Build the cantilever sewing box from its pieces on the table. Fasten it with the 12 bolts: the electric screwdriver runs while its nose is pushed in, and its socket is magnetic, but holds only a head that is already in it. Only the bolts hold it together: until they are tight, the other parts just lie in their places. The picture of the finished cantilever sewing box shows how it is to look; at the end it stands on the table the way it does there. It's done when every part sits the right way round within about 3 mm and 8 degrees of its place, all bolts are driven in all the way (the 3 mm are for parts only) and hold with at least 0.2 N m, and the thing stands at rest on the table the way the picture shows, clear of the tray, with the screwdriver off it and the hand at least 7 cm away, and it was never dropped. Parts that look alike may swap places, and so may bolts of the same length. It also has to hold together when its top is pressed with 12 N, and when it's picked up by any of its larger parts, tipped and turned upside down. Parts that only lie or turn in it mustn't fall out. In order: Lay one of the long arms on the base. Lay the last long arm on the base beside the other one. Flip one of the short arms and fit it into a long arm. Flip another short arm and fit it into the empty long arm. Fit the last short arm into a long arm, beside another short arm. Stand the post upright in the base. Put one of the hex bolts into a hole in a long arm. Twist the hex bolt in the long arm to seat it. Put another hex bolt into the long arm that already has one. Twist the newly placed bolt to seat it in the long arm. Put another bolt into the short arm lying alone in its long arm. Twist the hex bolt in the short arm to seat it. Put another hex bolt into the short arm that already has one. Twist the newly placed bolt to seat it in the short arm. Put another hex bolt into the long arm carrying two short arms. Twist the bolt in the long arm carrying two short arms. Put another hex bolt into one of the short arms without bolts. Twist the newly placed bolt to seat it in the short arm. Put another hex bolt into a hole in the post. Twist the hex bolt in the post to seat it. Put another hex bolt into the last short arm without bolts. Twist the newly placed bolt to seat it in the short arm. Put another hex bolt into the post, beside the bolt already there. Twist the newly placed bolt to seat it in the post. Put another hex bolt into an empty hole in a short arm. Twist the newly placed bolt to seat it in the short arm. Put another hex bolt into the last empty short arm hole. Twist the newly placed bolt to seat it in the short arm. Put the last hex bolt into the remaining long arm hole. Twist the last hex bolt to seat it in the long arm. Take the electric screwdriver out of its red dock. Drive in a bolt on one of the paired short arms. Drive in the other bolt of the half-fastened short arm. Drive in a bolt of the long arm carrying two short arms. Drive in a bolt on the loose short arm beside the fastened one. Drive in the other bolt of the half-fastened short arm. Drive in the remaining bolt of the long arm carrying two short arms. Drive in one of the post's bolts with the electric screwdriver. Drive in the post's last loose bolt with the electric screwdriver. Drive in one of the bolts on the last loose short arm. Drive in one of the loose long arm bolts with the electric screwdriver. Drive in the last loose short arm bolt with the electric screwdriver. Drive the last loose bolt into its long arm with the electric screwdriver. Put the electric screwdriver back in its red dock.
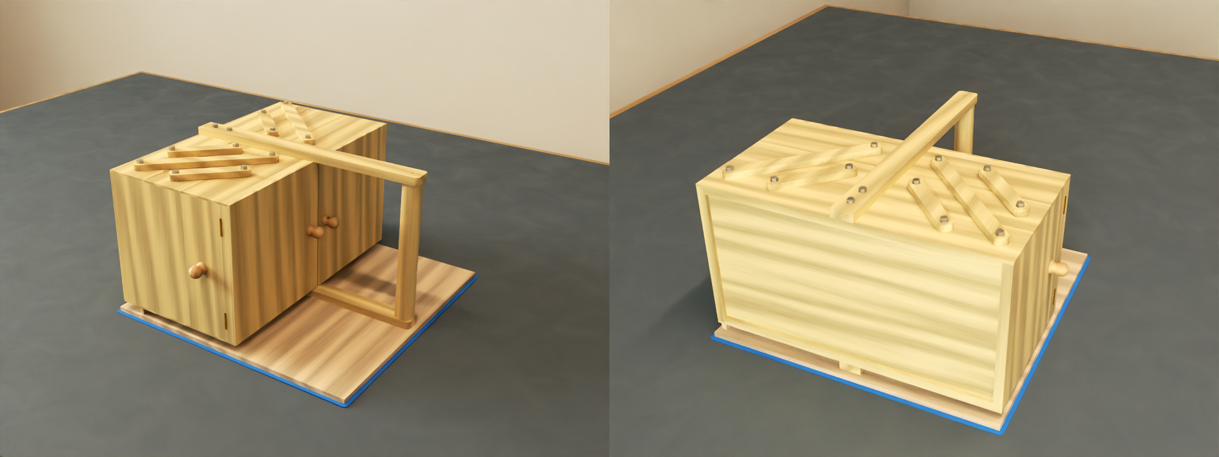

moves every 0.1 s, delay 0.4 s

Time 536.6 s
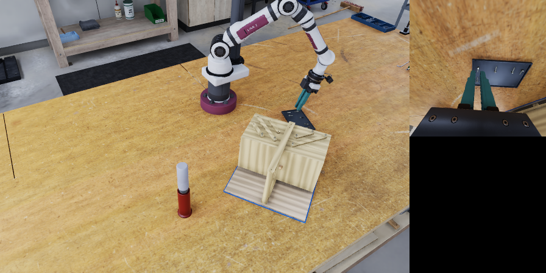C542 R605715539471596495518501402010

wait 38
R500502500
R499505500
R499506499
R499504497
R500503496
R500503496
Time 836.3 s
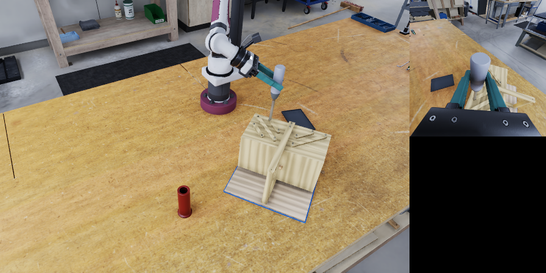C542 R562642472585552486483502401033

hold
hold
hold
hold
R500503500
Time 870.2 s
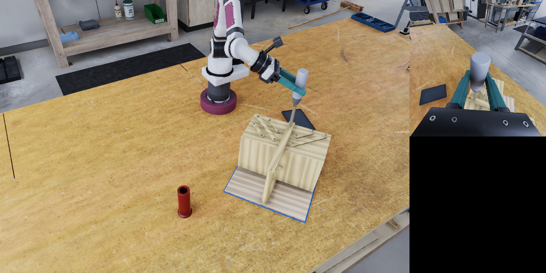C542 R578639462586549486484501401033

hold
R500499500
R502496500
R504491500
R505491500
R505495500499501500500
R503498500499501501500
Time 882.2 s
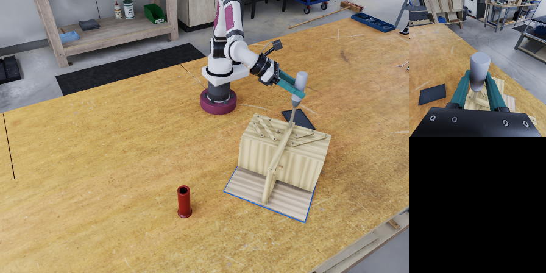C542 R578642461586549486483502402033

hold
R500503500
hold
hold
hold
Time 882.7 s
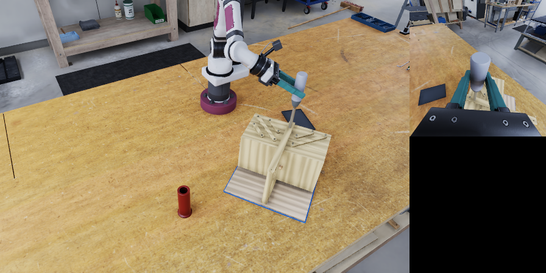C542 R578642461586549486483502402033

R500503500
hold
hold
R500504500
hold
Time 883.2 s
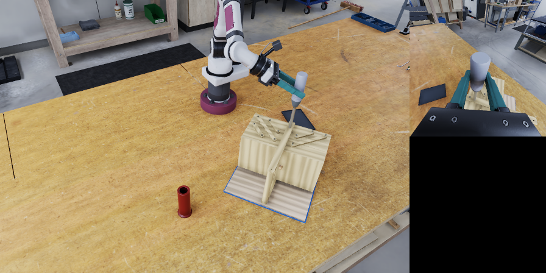C542 R578642461586549486483502402033

hold
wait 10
R501501500
R501495500
R503489503
R507484508
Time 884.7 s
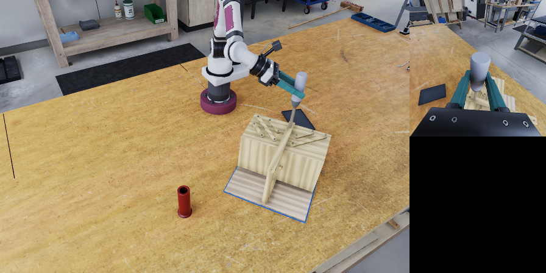C542 R577642461586548486483502402033

R510484510
R509491509499500500500
R506496506
R502498503
hold
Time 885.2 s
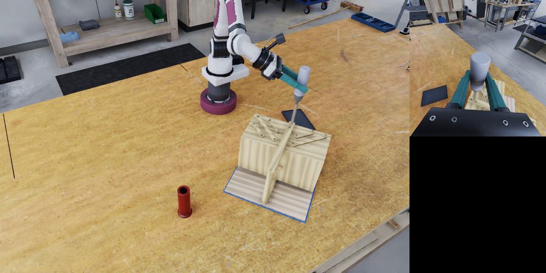C542 R579638463586549486483502402033

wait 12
R499500500
R496503500
R495504500501500501500
R497504500
R499504500
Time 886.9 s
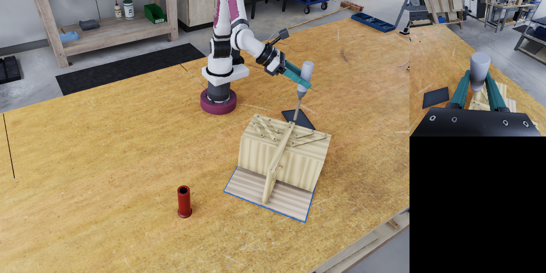C542 R582636466586549485483501402033

R500503500
R500502500
hold
R499501500
R499501500
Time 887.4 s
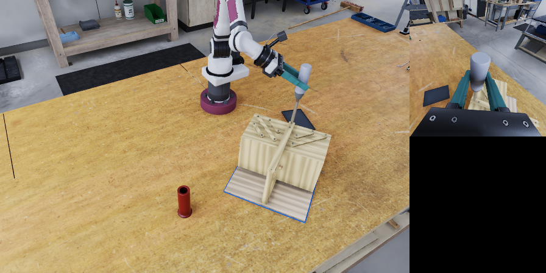C542 R580638466585550486483501402033

R500501500
R500502500
hold
R500501500
R500502500
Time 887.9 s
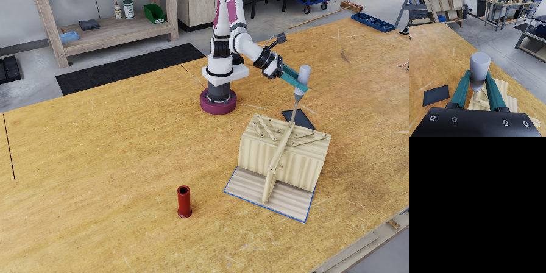C542 R580639466585550486483501402033

hold
R500503500
hold
hold
R500503500
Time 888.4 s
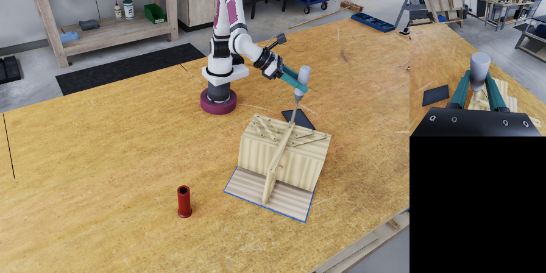C542 R580639466585550486483501402033

hold
hold
R500502500
hold
hold
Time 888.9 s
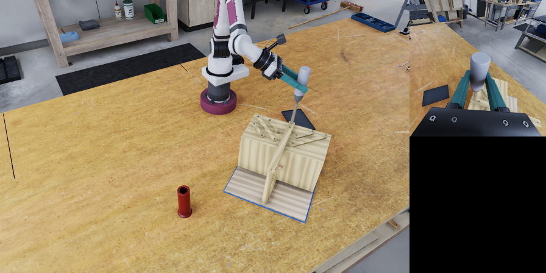C542 R580640466585550486483501402033

R500503500
hold
hold
hold
hold
hold
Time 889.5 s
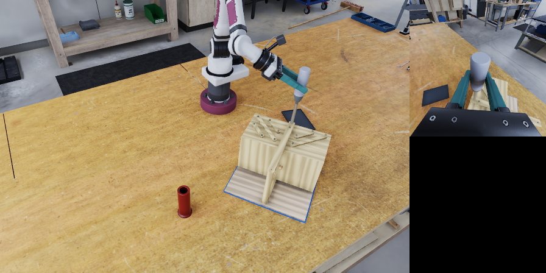C542 R580640466585550486483501402033

hold
hold
hold
R501503500
hold
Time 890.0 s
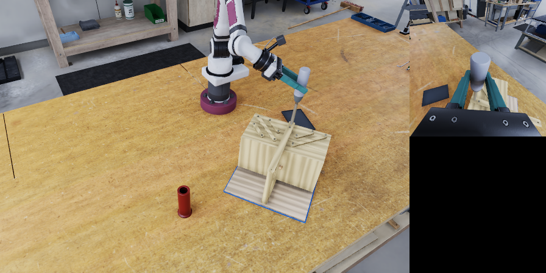C542 R580640466585550486483502402033

R500503500
hold
hold
hold
R501503500
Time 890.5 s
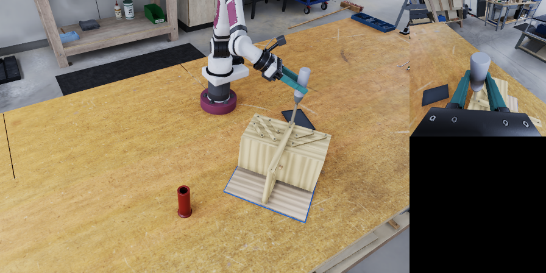C542 R580641466585550486483501402033

hold
hold
R500503500
hold
hold
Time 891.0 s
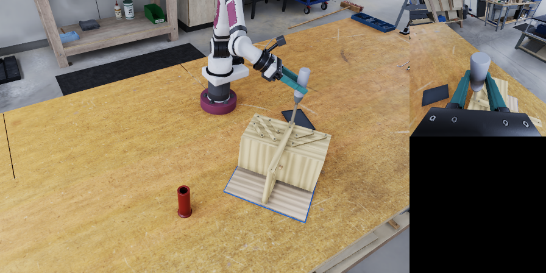C542 R580641466585550486482502402033

hold
hold
hold
R500503500
hold
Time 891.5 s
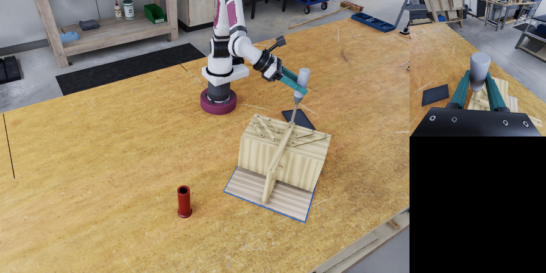C542 R580641466585550486483502402033

hold
R501503500
hold
R500503500
hold
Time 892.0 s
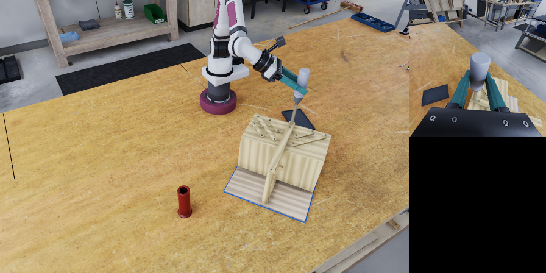C542 R580641466585550486483502402033

R500503500
hold
hold
R501503500
hold
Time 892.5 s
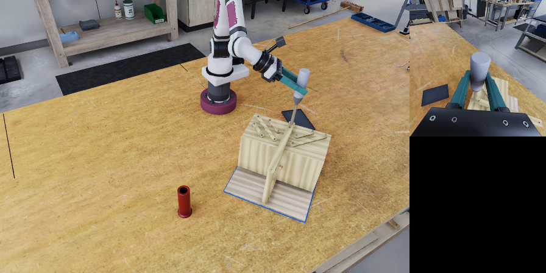C542 R580642466585550486483502402033

hold
R500503500
hold
hold
hold
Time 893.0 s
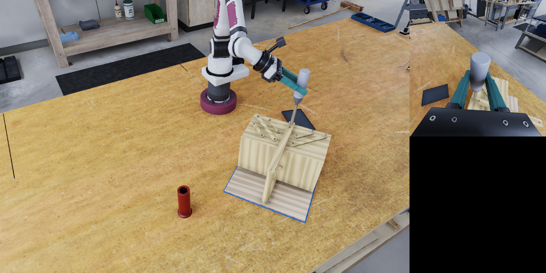C542 R580642466585550486482502402033

hold
R501504500
hold
hold
hold
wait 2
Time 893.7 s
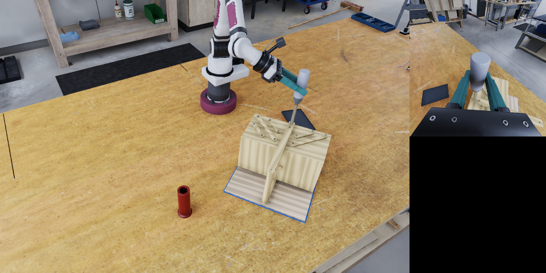C542 R580642466585550486483502402033

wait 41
R501499500
R501492500
R507487497
R516484490
R525488485
R531494481
R531497481
R525498486
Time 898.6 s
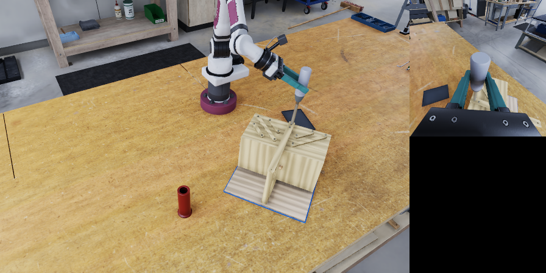C542 R582639465585551486483502402033

R516499491
R507499496
R502499499
hold
hold
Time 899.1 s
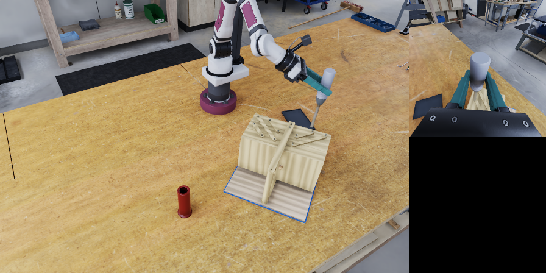C542 R597636457585551486483502401033

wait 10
R499500500
R495502501500500499500
R492504502
R495505501
R498504500
R500503500
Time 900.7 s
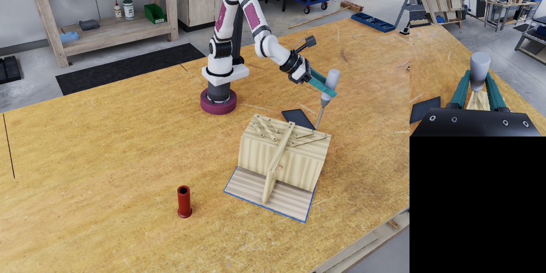C542 R598636455585550486483501402033

R500502500
R500502500
hold
R500501500
R500501500
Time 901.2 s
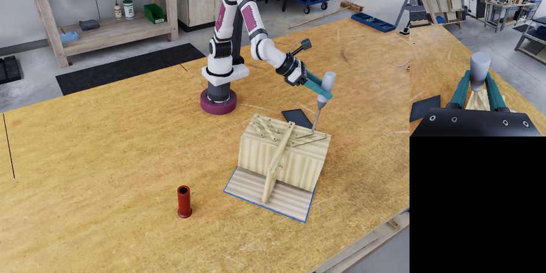C542 R596639456586550486483502402033

R499501500
R499502500
hold
R500501500
R500501500
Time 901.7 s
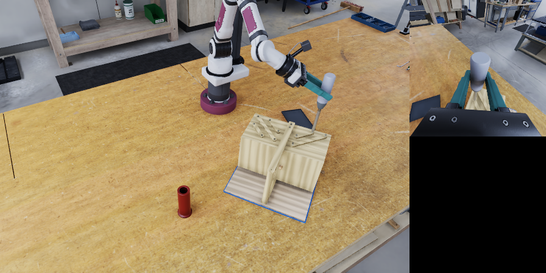C542 R596640456586550486483502402033

hold
R500502500
hold
R501503500
hold
R500502500
R500502500
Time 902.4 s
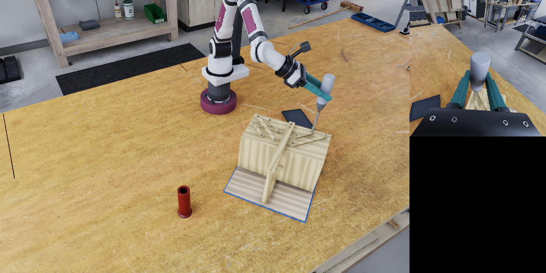C542 R596640456586549486483502402033

hold
hold
hold
R500503500
hold
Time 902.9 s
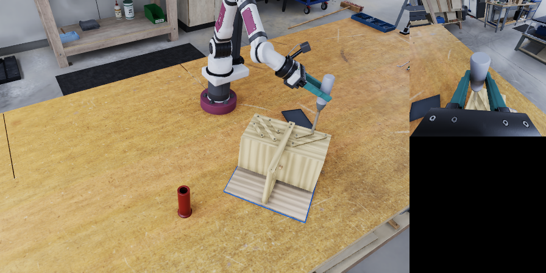C542 R596641456586549486483502402033

hold
hold
hold
hold
hold
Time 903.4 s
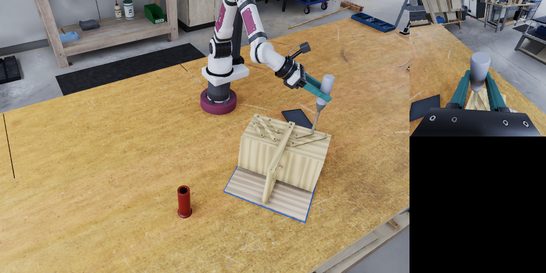C542 R596641456586549486483502402033

hold
R501503500
hold
R500503500
R500503500
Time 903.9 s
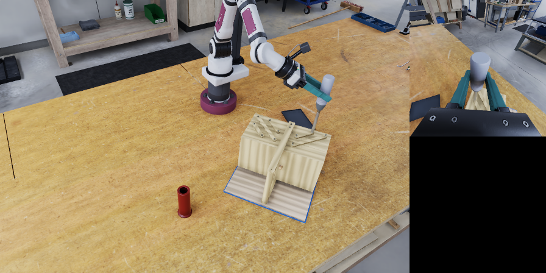C542 R596641456586549486483502402033

hold
R501503500
hold
hold
hold
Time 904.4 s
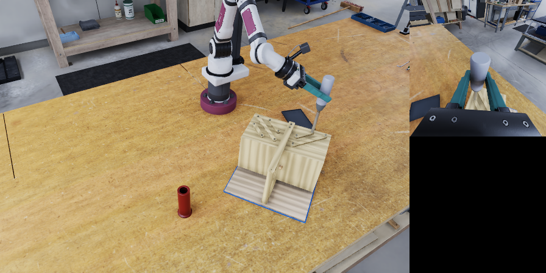C542 R596641456586549486483502402033

R500503500
hold
hold
R501503500
hold
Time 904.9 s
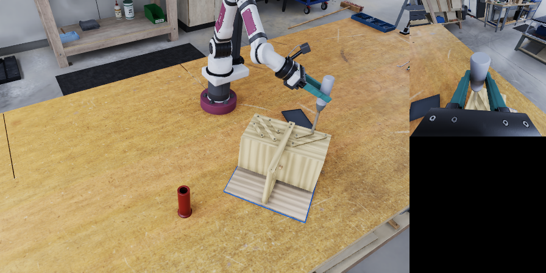C542 R596642456586550486483502402033

R500503500
R500503500
hold
hold
hold
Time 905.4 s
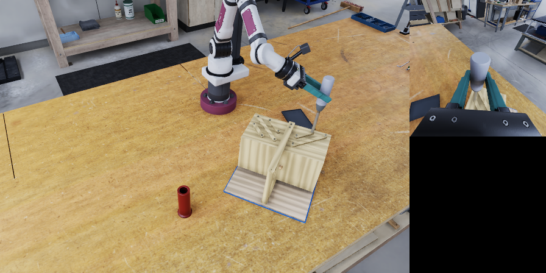C542 R596642456586550486483501402033

R500503500
R500504500
hold
hold
hold
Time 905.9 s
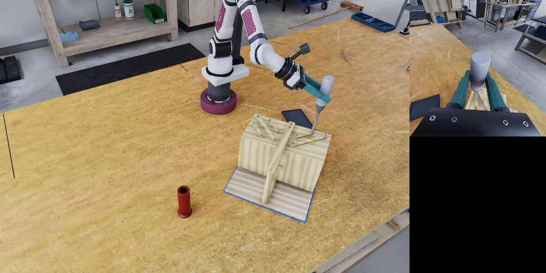C542 R596642456586549486483502402033

hold
hold
R500504500
hold
hold
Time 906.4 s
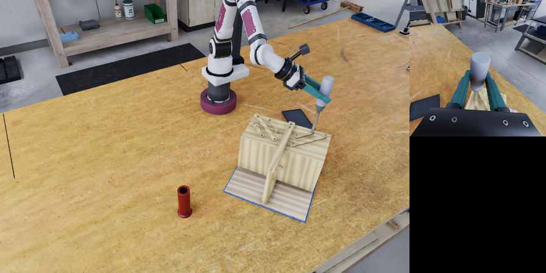C542 R596642456586549486483502402033

hold
hold
R501504500
hold
hold
R500504500
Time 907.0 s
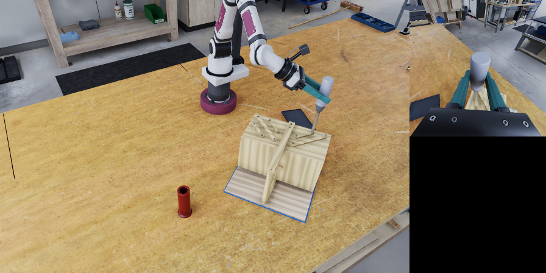C542 R596643456586549486483502402033

hold
hold
hold
hold
hold
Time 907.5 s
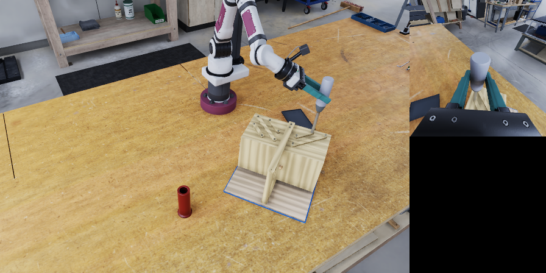C542 R596643456586549486483502402033

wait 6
R501503500
R501498500
R502492499
R506487497
R512482495
R518487492
R522494490
R520497491
R514498493
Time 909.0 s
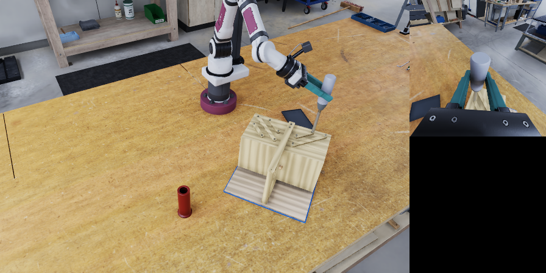C542 R597640455585550486483502402033

R507499496
R502499499499500499500
R500499500
hold
hold
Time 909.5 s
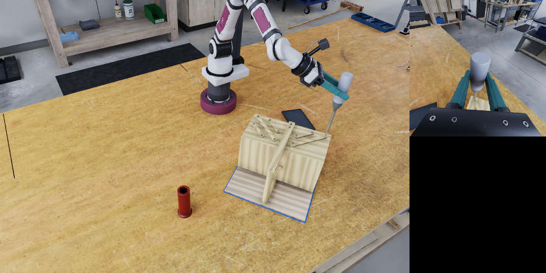C542 R607636451586550486483502401033

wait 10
R497502502
R494504503
R495504502
R498504501
R500504500
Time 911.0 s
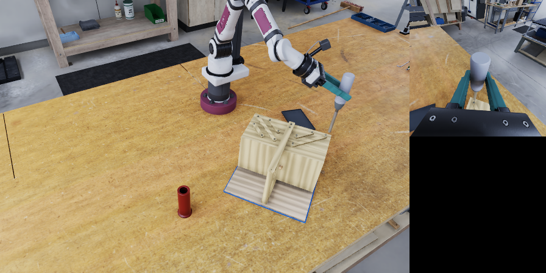C542 R608636451586549486483501401033

R500503500
R500501500
R500501500
R500501500
R500501500
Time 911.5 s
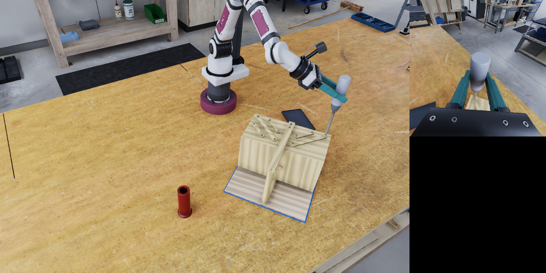C542 R606639452586549486483501401033

R500501500
R500501500
R500501500
R500501500
R500501500
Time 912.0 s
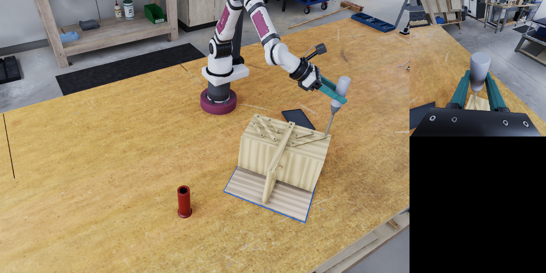C542 R606640451586549486483501401033

hold
R500502500
R500503500
hold
hold
hold
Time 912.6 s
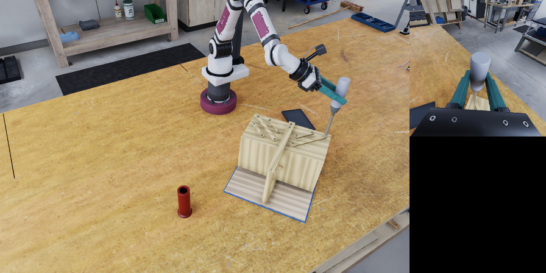C542 R606640451586549486483501401033

R500503500
hold
hold
hold
R500503500
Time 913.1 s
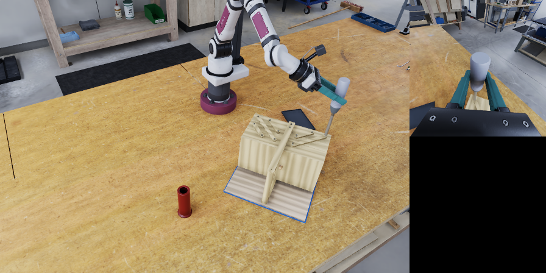C542 R606641451586549486483501401033

hold
R500503500
hold
hold
hold
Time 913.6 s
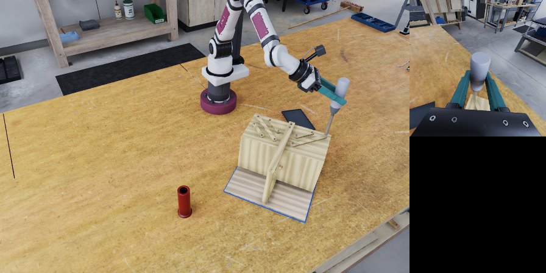C542 R606641451586549486483501401033

hold
hold
R500503500
R500504500
hold
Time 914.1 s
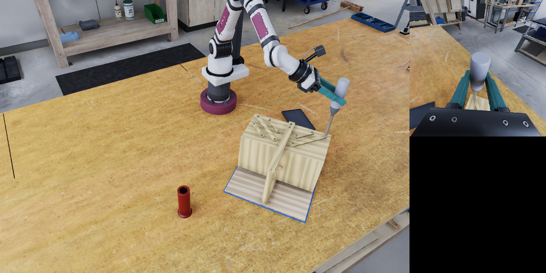C542 R606641451586549486483501401033

hold
R501503500
hold
hold
R500503500
